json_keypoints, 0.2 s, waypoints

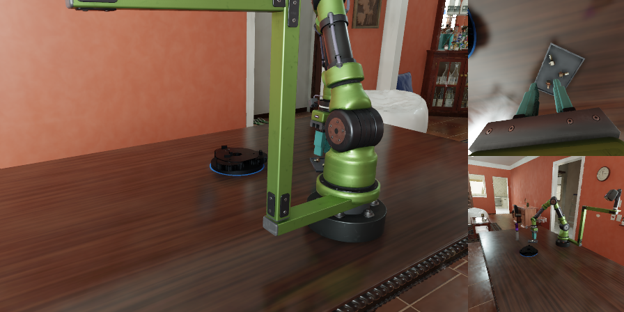R 271 -205 817, 1 8 -100, 0 -100 -8, 31. Camera -494 604 1175, 80 -51 -33, -54 -84 0
{"arm": {"points": [270.1, -214.7, 936.1, 271.1, -179.7, 818.6, 270.9, -230.6, 814.5]}}

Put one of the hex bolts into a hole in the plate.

{"arm": {"points": [271.2, -214.3, 933.2, 271.2, -178.2, 815.6, 271.0, -232.0, 811.5]}}
